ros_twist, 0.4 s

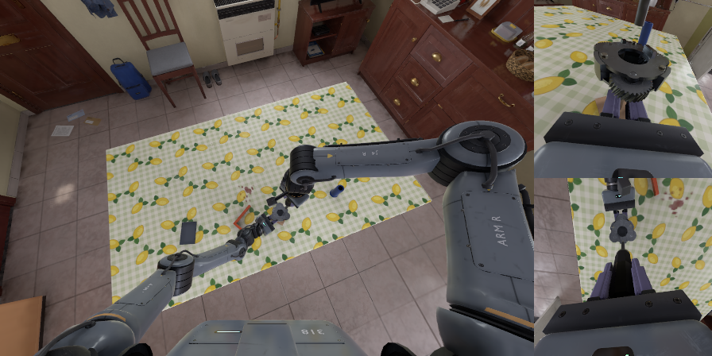R 389 -92 308, 0 0 -100, 78 63 0, 31. L 373 -66 51, 55 -79 -29, -82 -57 0, 15. Base. Head 0 69. Camera 216 0 984, 36 0 -93, 0 -100 0

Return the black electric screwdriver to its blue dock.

right_twist: {linear: {x: 0.000, y: 0.000, z: 0.000}, angular: {x: 0.00, y: 0.00, z: 0.00}}
right_gripper: {position: 0.000}
left_twist: {linear: {x: -0.003, y: -0.002, z: 0.002}, angular: {x: -0.01, y: 0.00, z: 0.00}}
left_gripper: {position: 0.040}
cmd_vel: {linear: {x: 0.000, y: 0.000}, angular: {z: 0.000}}
head: {pan: 0.00, tilt: 0.00}
